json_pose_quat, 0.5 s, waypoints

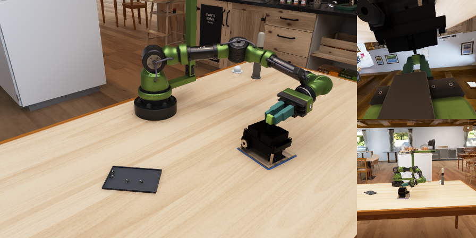R 465 88 128, -14 -96 -25, 99 -14 0, 21. Camera 875 -647 553, -66 58 -48, 66 75 0
{"arm": {"position": [0.465, 0.088, 0.128], "rotation": [0.399, 0.599, 0.518, -0.462], "gripper": 0.021}}

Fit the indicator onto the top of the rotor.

{"arm": {"position": [0.465, 0.088, 0.126], "rotation": [0.398, 0.599, 0.519, -0.462], "gripper": 0.018}}
